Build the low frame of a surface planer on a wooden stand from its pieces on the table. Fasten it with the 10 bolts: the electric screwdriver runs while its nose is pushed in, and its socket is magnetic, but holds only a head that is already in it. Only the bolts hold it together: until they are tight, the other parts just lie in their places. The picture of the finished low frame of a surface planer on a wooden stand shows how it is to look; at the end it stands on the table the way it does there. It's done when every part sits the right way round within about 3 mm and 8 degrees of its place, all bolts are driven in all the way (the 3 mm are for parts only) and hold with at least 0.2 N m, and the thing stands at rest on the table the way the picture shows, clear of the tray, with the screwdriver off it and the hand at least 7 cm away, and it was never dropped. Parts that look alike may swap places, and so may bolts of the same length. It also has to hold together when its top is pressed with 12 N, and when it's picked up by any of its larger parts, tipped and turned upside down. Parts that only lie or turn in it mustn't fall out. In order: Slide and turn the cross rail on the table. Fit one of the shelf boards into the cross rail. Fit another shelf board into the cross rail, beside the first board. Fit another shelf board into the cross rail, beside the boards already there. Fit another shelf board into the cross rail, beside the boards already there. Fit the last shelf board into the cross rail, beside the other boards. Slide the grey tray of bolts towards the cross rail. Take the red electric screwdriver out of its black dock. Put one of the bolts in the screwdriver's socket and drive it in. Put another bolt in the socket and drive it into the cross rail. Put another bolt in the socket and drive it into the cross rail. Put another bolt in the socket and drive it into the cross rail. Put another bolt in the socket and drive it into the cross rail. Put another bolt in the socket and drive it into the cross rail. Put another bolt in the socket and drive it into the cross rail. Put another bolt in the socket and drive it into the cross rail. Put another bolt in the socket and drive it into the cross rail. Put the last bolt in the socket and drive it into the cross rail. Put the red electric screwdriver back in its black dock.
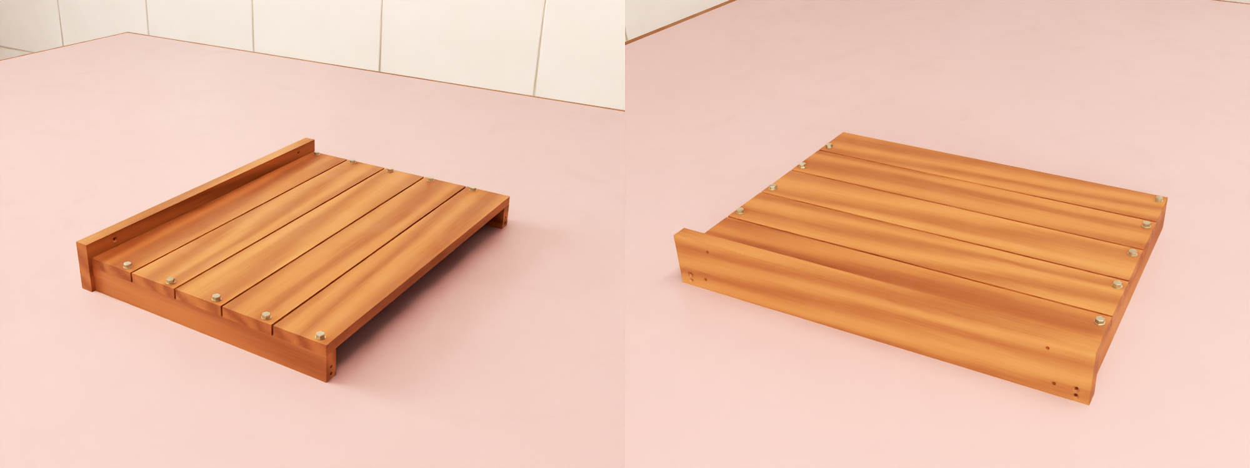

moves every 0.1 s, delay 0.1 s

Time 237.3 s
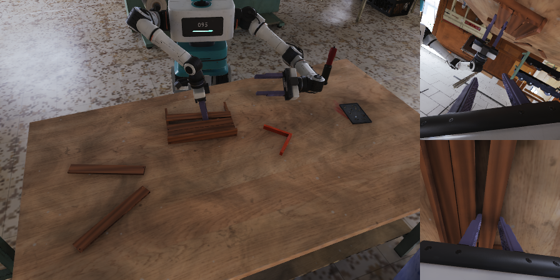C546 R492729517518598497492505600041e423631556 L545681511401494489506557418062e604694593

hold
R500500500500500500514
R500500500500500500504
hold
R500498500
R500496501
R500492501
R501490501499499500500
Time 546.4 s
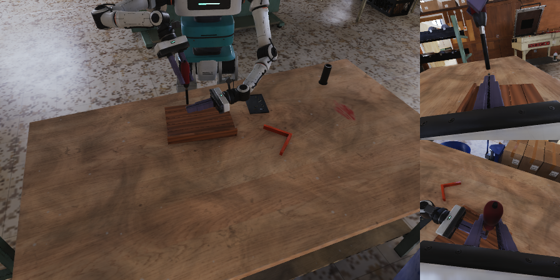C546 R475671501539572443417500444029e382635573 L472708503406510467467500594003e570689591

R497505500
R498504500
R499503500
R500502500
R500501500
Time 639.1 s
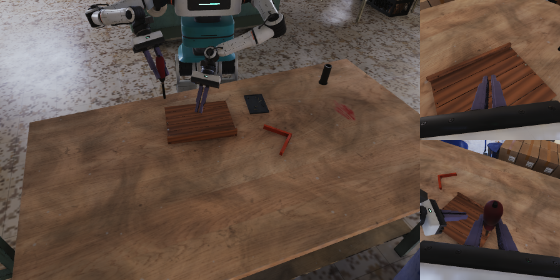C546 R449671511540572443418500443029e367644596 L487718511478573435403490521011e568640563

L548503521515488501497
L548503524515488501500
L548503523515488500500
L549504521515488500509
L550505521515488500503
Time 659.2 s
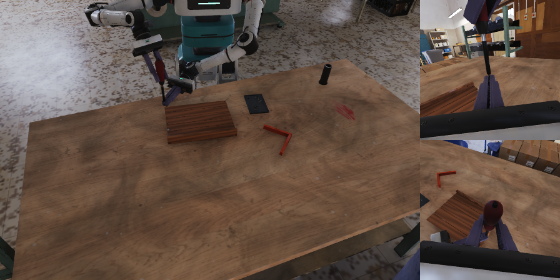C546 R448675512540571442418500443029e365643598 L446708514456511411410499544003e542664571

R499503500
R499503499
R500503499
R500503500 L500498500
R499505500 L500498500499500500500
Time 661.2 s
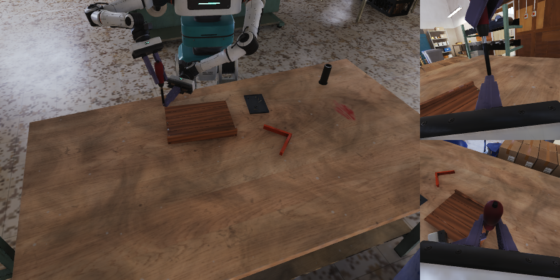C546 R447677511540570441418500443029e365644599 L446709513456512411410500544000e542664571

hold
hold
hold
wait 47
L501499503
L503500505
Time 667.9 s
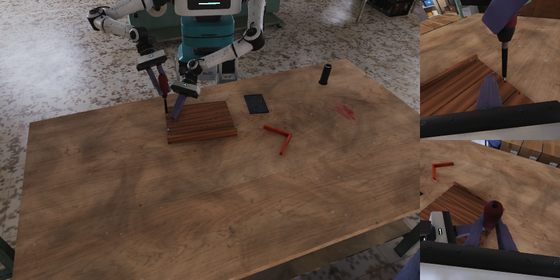C546 R449692511540571442418500443029e366648600 L455725508463553424410500544000e548656567

hold
hold
hold
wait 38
R500501500
R499503500
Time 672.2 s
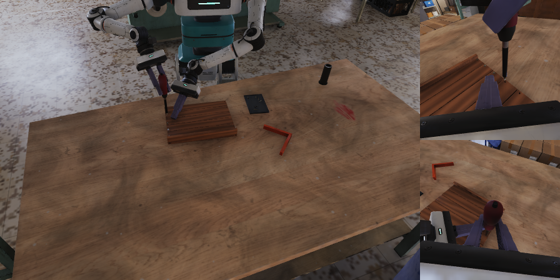C546 R449692511540571442418500443029e366648600 L455725508463553424410500544000e548657567

R499505500
R498505500
R499504500
R499504500
R499504500
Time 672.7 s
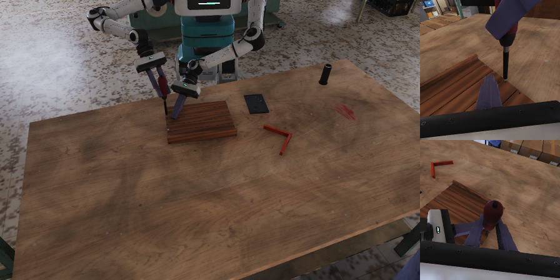C546 R449694511540571442418500443029e366649600 L455725508463553424410500544000e548657567

hold
hold
hold
hold
hold
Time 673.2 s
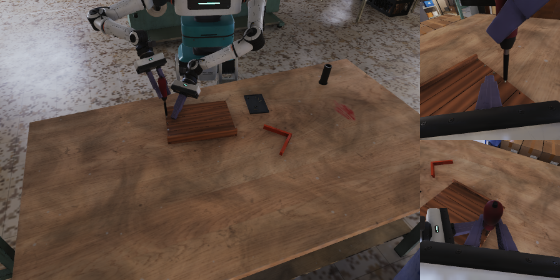C546 R449695511540571442418500443029e366649601 L455725508463553424410500544000e548657567

hold
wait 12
R500500500
R500503500
R500504500
R500504500
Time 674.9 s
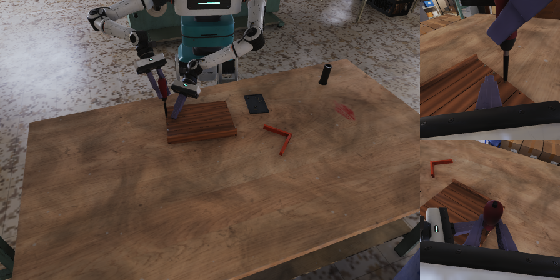C546 R449696511540571442418500443029e366649600 L455725508463553424410500544000e548657567

R500503500
R500504500
R500505499
R500506499
hold
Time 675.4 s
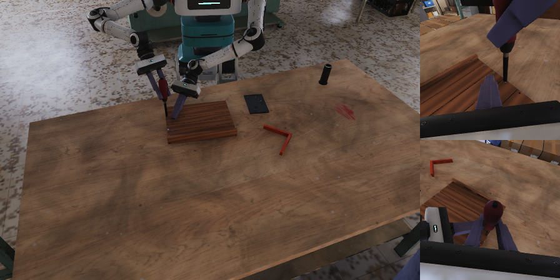C546 R449697511540571442418500443029e366649600 L455725508463553424410500544000e548657567

R499506500
hold
R500506500
hold
R500506499
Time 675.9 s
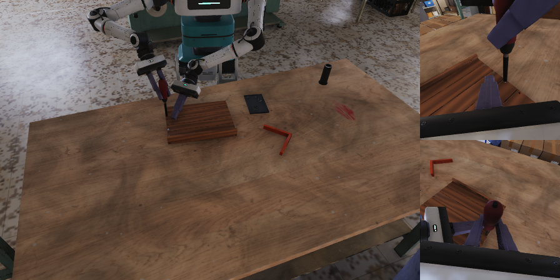C546 R449697511540571442418500443029e366650601 L455725508463553424410500544000e548657567

R500507499
hold
hold
hold
hold
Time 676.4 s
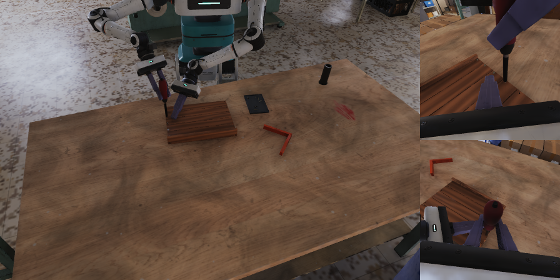C546 R449698511540571442418500443029e366650600 L455725509463553424410500544000e548657567

hold
R500507500
hold
hold
hold
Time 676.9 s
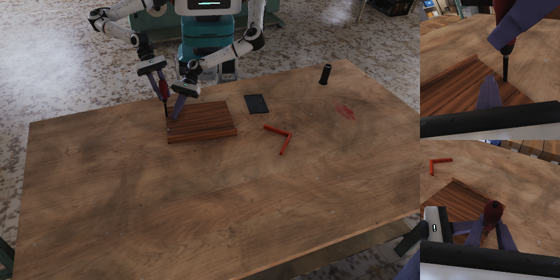C546 R449698511540571442418500443029e366650601 L455725509463553424410500544000e548657567

hold
hold
hold
R500507499
hold
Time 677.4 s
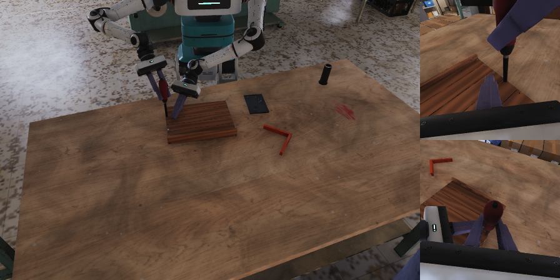C546 R449698511540571442418500443029e366650601 L455725509463553424410500544000e548657567

hold
hold
hold
R500507499
hold
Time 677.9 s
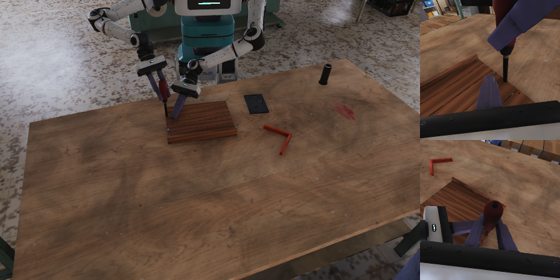C546 R449698511540571442418500443029e366650600 L455725509463553424410500544000e548657567

hold
R500507499
hold
R500508499
hold
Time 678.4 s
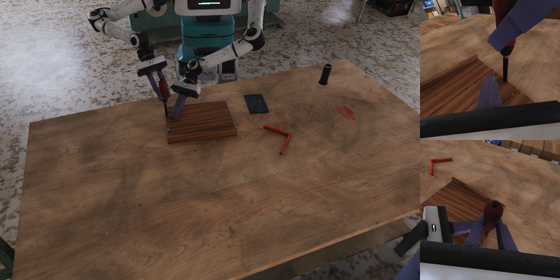C546 R449698511540571442418500443029e366650600 L455725509463553424410500544000e548657567

hold
R499507499
hold
hold
R500507499
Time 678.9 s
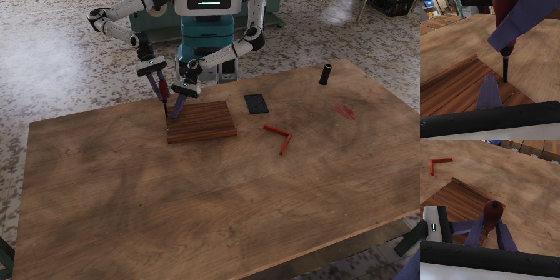C546 R449699511540571442418500443029e366650601 L455725509463553424410500544000e548657567

hold
hold
hold
hold
R500507499
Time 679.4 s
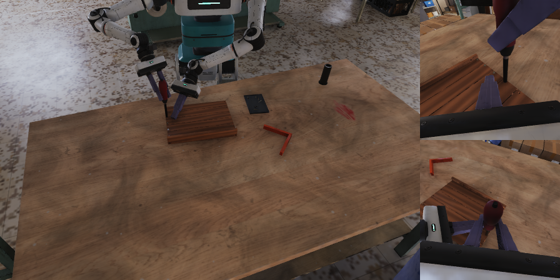C546 R449699511540571442418500443029e366650600 L455725509463553424410500544000e548657567

hold
hold
hold
hold
hold
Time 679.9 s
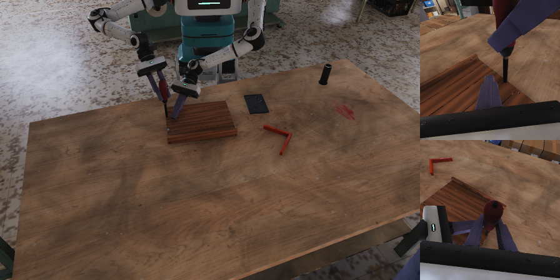C546 R449699511540571442418500443029e366650600 L455725509463553424410500544000e548657567

hold
R500507500
hold
hold
R500507499
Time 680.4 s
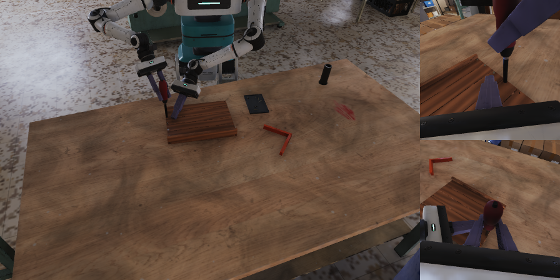C546 R449699511540571442418500443029e366650601 L455725509463553424410500544000e548657567

hold
R499507499501501500500
hold
hold
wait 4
Re503514503
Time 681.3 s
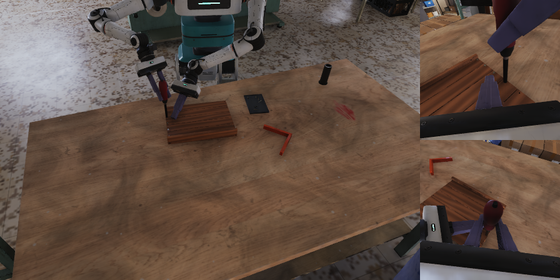C546 R449699511540571442418500443029e366650600 L455725509463553424410500544000e548657567

hold
hold
hold
hold
hold
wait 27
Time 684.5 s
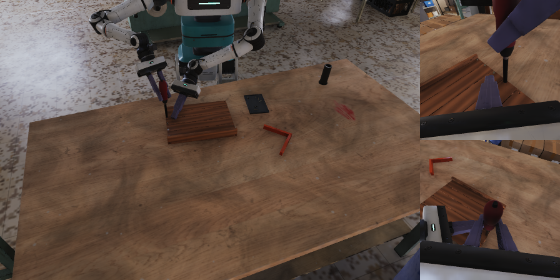C546 R449699511540571442418500443029e367653601 L455725509463553424410500544000e548657567

hold
hold
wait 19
R499506499
R499505499
R499501499
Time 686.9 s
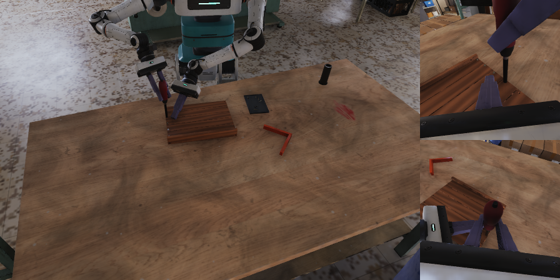C546 R449699511540571443418500443029e367653601 L455725509463553424410500544000e548657567

R499497500
R499492500
R498484499
R498471499 L501499501
R500467501 L501496501e499493498
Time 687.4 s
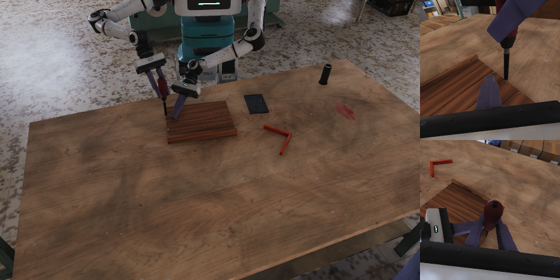C546 R448693511540572443418500443029e367652601 L455725508463553424410500544000e548657567

R500463505 L501490502
R499460511 L502484505500500500514
R498465517 L506483507500502501509
R498473519 L509484507500504504500
R499482517 L513489507500506507500
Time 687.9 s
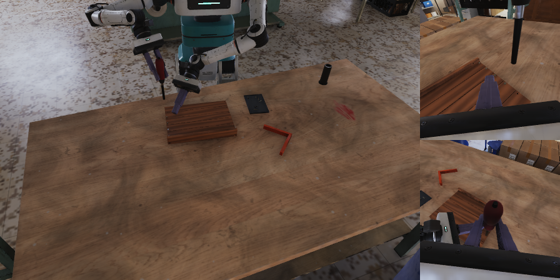C546 R448674517539572443418500443029e365645601 L457718511461553425411498545008e551652565

R500490513 L517492507499509510497
R500496508 L521495508499512512500
R500499503500501500500 L523497509500513512500
L523498510501513511500
R500500500500500500500 L523498512502514510497
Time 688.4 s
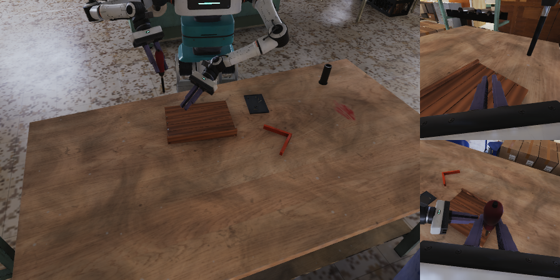C546 R448670522539572442417500444029e363641604 L468714515437542435423482562011e575653568

L525498513502516509500
L528500513503517507500
L530503513504517504509
L530503513504517502503
L530502513505517500500
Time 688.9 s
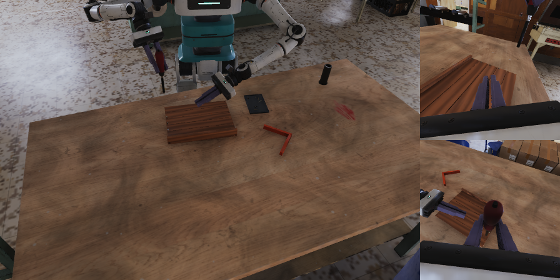C546 R447670522539572442417500444029e363641604 L483714522416537459448469580007e599659582

L531502513505516497500
L532501513506515494500
L533502514506514492500
L533503514506513490500
L533503513506511487500
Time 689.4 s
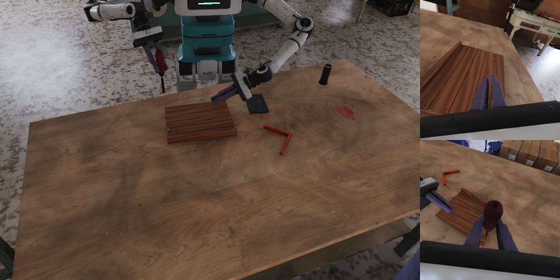C546 R447670521539572442417500444029e363641604 L501716529413548488469464588009e607654587

L534503511505509485500
L533503511505508484500
L532503510505506483500
L532503508504503483500e500469495
L531503508503501482500
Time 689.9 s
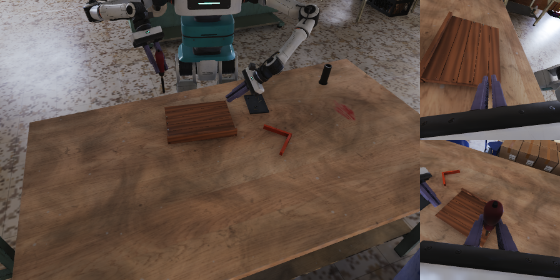C546 R447670521539572442417500444029e363641604 L520717535430571505471465589009e610639585

L530503507503500482500
L528503507503500482500
L527502506502499482500
L527502506501497482500
L527502506501495482500e497483500
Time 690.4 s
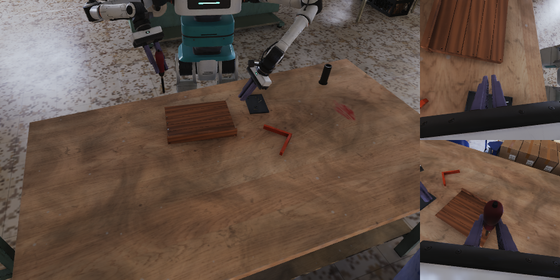C546 R447670521539572442417500444029e363641604 L536719538458590507459474587009e609624584

L526502506500494482500e500491501
L526501507500494483500e501496502
R500499501 L525501506499494484500e500498501
L524503506499494484500
L520505504499494486500e495498495
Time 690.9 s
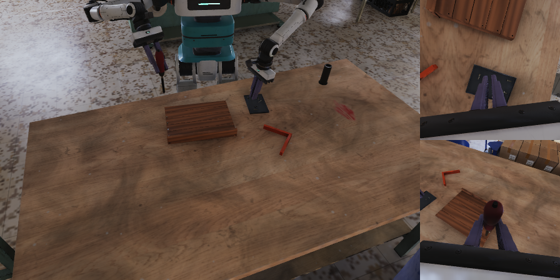C546 R447670522539572442417500444029e363642604 L551720541488599503443491582009e609619584

L516510503500496489500e497507495
L510514502500498493500
L504515501500499497500
L501513501500499499500
L500509501
